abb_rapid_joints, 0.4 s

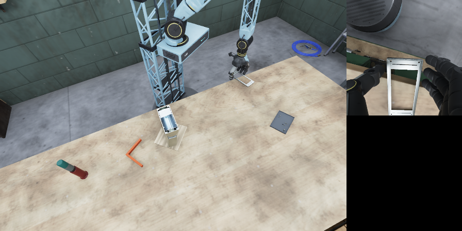R joints -31 43 -2 133 28 4 -73, 452 223 12, 1 2 -100, 26 97 2, 87, tips 0 -56 176, 30 54 178, 0 54 178, -30 54 178. Torso joints 527. Base. Camera 770 -830 970, -42 39 -82, 78 62 -10
MoveAbsJ [-30.7,42.5,-1.6,133.2,27.6,3.8,-73.2], vmax, fine, tool0;
g_MoveTo 86.9;
Set_thumb [0.0,-56.3,175.8];
Set_index [30.3,53.8,178.0];
Set_middle [0.0,53.9,177.9];
Set_ring [-30.3,53.9,178.1];
Set_torso [526.8];
Set_base [0.0,0.0,0.0];

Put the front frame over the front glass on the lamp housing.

MoveAbsJ [-30.7,42.6,-1.5,133.2,27.7,3.7,-73.2], vmax, fine, tool0;
g_MoveTo 73.9;
Set_thumb [0.0,-46.9,175.8];
Set_index [30.3,48.3,178.0];
Set_middle [0.0,48.4,177.9];
Set_ring [-30.3,48.4,178.1];
